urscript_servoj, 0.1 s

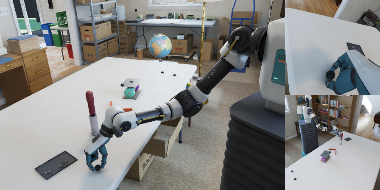R joints 21 27 74 27 -57 10, 549 -433 23, 4 13 -99, 97 -26 0, 10, tips 15 29 124, 16 64 125, 6 45 63, -10 43 56, -22 42 51. Torso joints 357. Base. Camera 806 277 682, -52 -74 -43, -81 59 -4
servoj([0.3641, 0.4721, 1.2969, 0.4795, -0.9974, 0.1731])
rq_move(228)
set_thumb([0.015, 0.029, 0.124])
set_index([0.016, 0.064, 0.125])
set_middle([0.006, 0.045, 0.063])
set_ring([-0.010, 0.043, 0.056])
set_little([-0.022, 0.042, 0.051])
set_torso([0.357])
set_base([0.000, 0.000, 0.0000])

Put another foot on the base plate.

servoj([0.3830, 0.3819, 1.3001, 0.1977, -1.0396, 0.1762])
rq_move(255)
set_thumb([0.016, 0.040, 0.121])
set_index([0.016, 0.054, 0.122])
set_ring([-0.011, 0.043, 0.056])
set_little([-0.021, 0.041, 0.051])
